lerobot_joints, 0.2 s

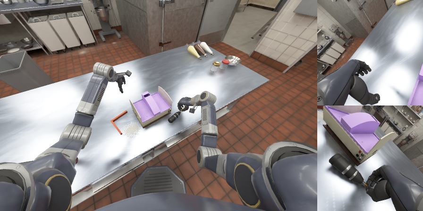R joints 14 24 -1 76 32 -80 -58, 535 -213 23, 0 0 -100, 71 70 0, 2, tips 16 42 122, 21 59 124, 4 60 124, -13 59 121, -27 59 109. L joints 24 53 -43 72 24 -77 19, 653 198 171, 0 0 -100, -100 0 0, 69, tips 15 -4 124, 21 -89 125, 4 -89 125, -12 -90 121, -28 -91 109. Torso joints 583. Base. Camera 108 -5 675, 59 -4 -80, -7 -100 0
{"right_j1.pos": 14.2, "right_j2.pos": 23.5, "right_j3.pos": -0.7, "right_j4.pos": 76.3, "right_j5.pos": 31.6, "right_j6.pos": -79.7, "right_j7.pos": -58.4, "right_grip.pos": 2, "right_thumb_x.pos": 15.7, "right_thumb_y.pos": 42.0, "right_thumb_z.pos": 121.5, "right_index_x.pos": 21.2, "right_index_y.pos": 58.6, "right_index_z.pos": 123.9, "right_middle_x.pos": 4.0, "right_middle_y.pos": 60.0, "right_middle_z.pos": 124.2, "right_ring_x.pos": -12.8, "right_ring_y.pos": 58.7, "right_ring_z.pos": 120.9, "right_little_x.pos": -27.5, "right_little_y.pos": 58.7, "right_little_z.pos": 109.2, "left_j1.pos": 24.3, "left_j2.pos": 53.2, "left_j3.pos": -42.9, "left_j4.pos": 72.3, "left_j5.pos": 23.6, "left_j6.pos": -77.0, "left_j7.pos": 19.0, "left_grip.pos": 72, "left_thumb_x.pos": 15.4, "left_thumb_y.pos": -4.5, "left_thumb_z.pos": 124.0, "left_index_x.pos": 20.8, "left_index_y.pos": -89.0, "left_index_z.pos": 125.4, "left_middle_x.pos": 4.0, "left_middle_y.pos": -88.8, "left_middle_z.pos": 124.8, "left_ring_x.pos": -12.5, "left_ring_y.pos": -89.9, "left_ring_z.pos": 121.3, "left_little_x.pos": -27.9, "left_little_y.pos": -91.3, "left_little_z.pos": 108.5, "t1.pos": 583.1, "forward.pos": 0.0, "left.pos": 0.0, "turn_left.pos": 0.0}

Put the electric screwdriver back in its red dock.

{"right_j1.pos": 14.9, "right_j2.pos": 23.1, "right_j3.pos": -0.5, "right_j4.pos": 77.0, "right_j5.pos": 31.7, "right_j6.pos": -80.5, "right_j7.pos": -59.0, "right_grip.pos": 2, "right_thumb_x.pos": 15.7, "right_thumb_y.pos": 40.0, "right_thumb_z.pos": 122.5, "right_index_x.pos": 20.2, "right_index_y.pos": 57.6, "right_index_z.pos": 123.9, "right_middle_x.pos": 4.0, "right_middle_y.pos": 60.9, "right_middle_z.pos": 124.2, "right_ring_x.pos": -12.5, "right_ring_y.pos": 59.1, "right_ring_z.pos": 121.0, "right_little_x.pos": -27.1, "right_little_y.pos": 59.4, "right_little_z.pos": 109.2, "left_j1.pos": 24.3, "left_j2.pos": 53.2, "left_j3.pos": -42.9, "left_j4.pos": 72.3, "left_j5.pos": 23.6, "left_j6.pos": -77.0, "left_j7.pos": 19.0, "left_grip.pos": 73, "left_thumb_x.pos": 15.4, "left_thumb_y.pos": -4.1, "left_thumb_z.pos": 124.4, "left_index_x.pos": 20.8, "left_index_y.pos": -88.9, "left_index_z.pos": 125.4, "left_middle_x.pos": 4.1, "left_middle_y.pos": -89.5, "left_middle_z.pos": 124.6, "left_ring_x.pos": -12.4, "left_ring_y.pos": -89.6, "left_ring_z.pos": 121.7, "left_little_x.pos": -27.9, "left_little_y.pos": -90.5, "left_little_z.pos": 108.5, "t1.pos": 583.1, "forward.pos": 0.0, "left.pos": 0.0, "turn_left.pos": 0.0}
